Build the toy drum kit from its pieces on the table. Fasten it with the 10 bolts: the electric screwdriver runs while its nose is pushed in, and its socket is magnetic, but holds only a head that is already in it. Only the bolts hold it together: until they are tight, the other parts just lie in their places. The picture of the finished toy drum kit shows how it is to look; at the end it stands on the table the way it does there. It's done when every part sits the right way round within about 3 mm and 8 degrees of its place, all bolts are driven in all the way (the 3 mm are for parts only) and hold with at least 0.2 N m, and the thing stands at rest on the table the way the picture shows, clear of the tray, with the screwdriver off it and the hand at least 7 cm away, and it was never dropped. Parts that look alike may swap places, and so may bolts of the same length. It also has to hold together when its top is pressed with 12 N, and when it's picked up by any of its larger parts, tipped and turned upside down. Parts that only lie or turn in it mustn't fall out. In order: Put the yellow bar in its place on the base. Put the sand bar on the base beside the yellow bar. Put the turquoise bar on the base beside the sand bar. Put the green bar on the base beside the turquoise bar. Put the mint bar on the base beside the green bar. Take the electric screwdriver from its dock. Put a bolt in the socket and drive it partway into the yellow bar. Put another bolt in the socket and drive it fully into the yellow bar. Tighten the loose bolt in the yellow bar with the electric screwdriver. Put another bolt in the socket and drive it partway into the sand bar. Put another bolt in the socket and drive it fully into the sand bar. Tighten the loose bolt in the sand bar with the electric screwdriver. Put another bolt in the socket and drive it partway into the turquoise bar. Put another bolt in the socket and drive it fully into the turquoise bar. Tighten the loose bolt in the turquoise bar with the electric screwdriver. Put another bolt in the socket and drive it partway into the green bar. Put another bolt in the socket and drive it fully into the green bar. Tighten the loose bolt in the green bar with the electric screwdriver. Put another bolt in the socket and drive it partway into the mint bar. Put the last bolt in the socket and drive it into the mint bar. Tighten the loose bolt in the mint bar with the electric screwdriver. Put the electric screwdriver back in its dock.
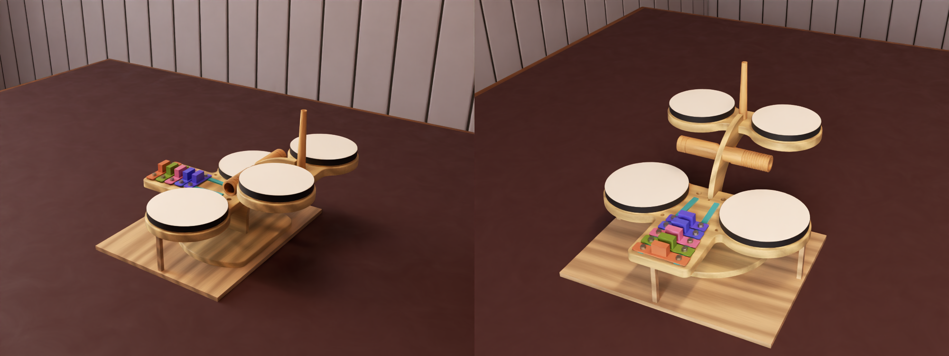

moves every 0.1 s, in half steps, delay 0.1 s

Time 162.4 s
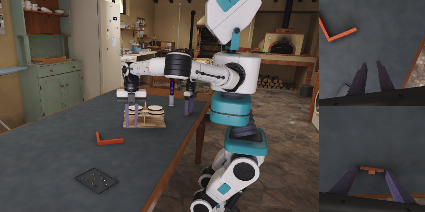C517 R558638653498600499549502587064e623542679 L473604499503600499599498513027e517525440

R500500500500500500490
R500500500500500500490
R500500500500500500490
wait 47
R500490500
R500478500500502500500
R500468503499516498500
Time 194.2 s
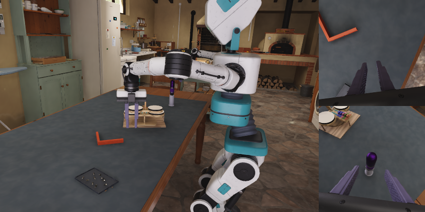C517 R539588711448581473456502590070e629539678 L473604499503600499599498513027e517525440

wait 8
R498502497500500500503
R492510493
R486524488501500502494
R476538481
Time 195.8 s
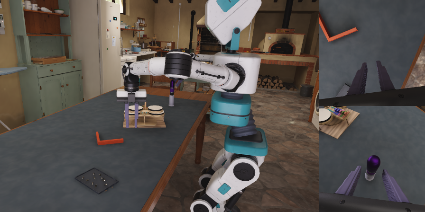C517 R532599706448581473457502590055e626541678 L473604499503600499599498513027e517525440

R476538488501500502497
R478530491
R485522493e486494501
R493510498
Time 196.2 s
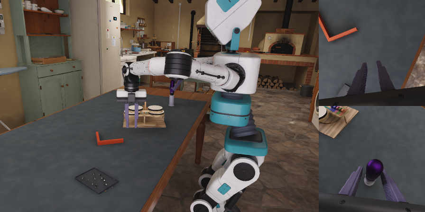C517 R527606704447581473456501590052e623541679 L473604499503600499599498513027e517524440

hold
hold
R500500500500500500460
R500500500500500500460
R500500500500500500460
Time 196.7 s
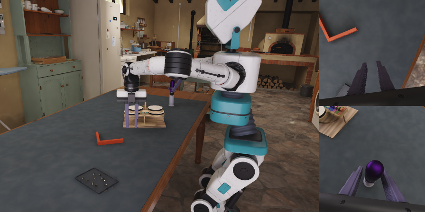C517 R526607703447581474457501590052e623540679 L473604499503600499599498513027e517524440

hold
R500500500500500500490
R500498500500500500490
R500498500499500498490
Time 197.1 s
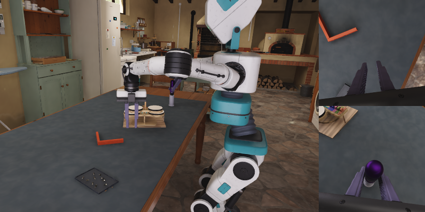C517 R526608703447581474457501590035e623540679 L473604499503600499599498513027e517524440

hold
hold
hold
hold
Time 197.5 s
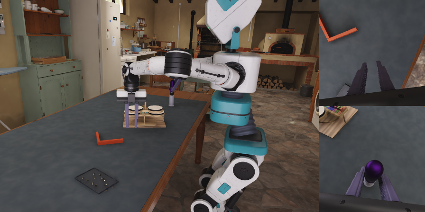C517 R526607703448581473457502590035e623540679 L473604499503600499599498513027e517524440

hold
hold
hold
hold
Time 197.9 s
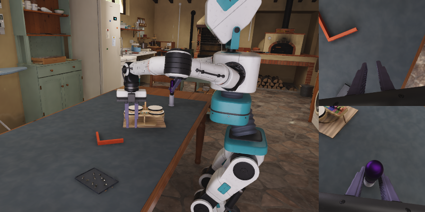C517 R526607703448581473457502590035e623540679 L473604499503600499599498513027e517524440

hold
hold
hold
hold
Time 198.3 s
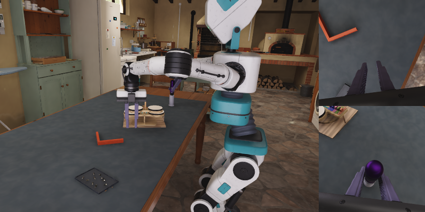C517 R526607703448581473457502590035e623540679 L473604499503600499599498513027e517524440

R502494499
R502484499
R500468500
R500444500
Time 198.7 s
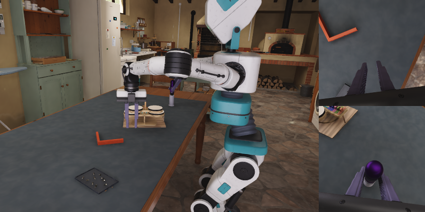C517 R526606703447581474457501590035e624540679 L473604499503600499599498513027e517524440

R500428500
R502424499
R498426501
R498426501
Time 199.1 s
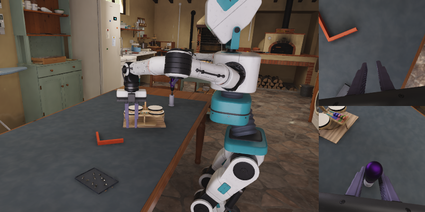C517 R526591704448581474457502590035e624538679 L473604499503600499599498513027e517524440

R500430500
R502448499
R499468498
R500484500
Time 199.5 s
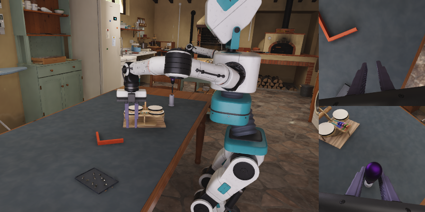C517 R527578703448581473457502590035e622536679 L473604499503600499599498513027e517524440

hold
hold
hold
R500500500501500502500
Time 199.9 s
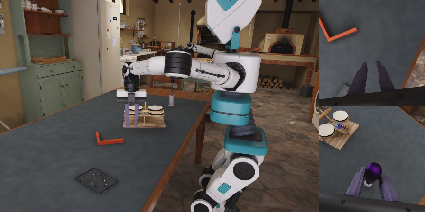C517 R527577704448581473457502590035e622536679 L473604499503600499599498513027e517524440

hold
hold
hold
hold
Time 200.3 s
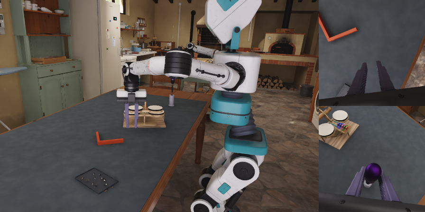C517 R527577703447581473456502590035e623536679 L473604499503600499599498513027e517524440

hold
hold
hold
R502496499
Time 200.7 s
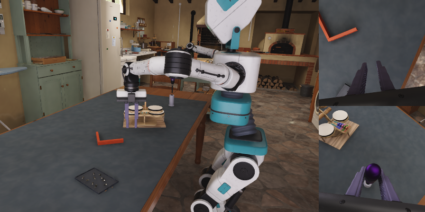C517 R526577704447581474457500590035e623536679 L473604499503600499599498513027e517524440

hold
hold
hold
hold
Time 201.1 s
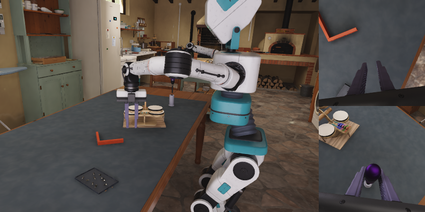C517 R526577704447581474457501590035e623536679 L473604499503600499599498513027e517524440

hold
hold
hold
hold
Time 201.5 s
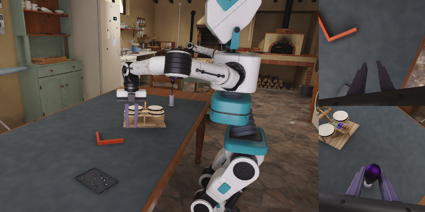C517 R526577704447581474457501590035e623536679 L473604499503600499599498513027e517524440

hold
hold
hold
hold
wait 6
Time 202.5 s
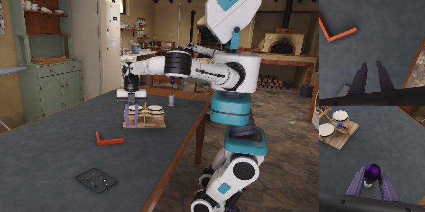C517 R527577704447581474457501590035e623536679 L473604499503600499599498513027e517524440

hold
hold
hold
hold
hold
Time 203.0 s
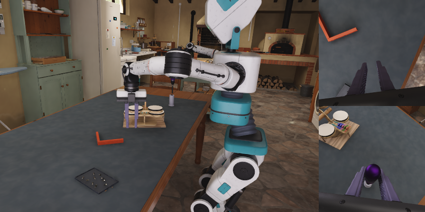C517 R527577704447581473456501590035e623536679 L473604499503600499599498513027e517524440

hold
hold
hold
hold
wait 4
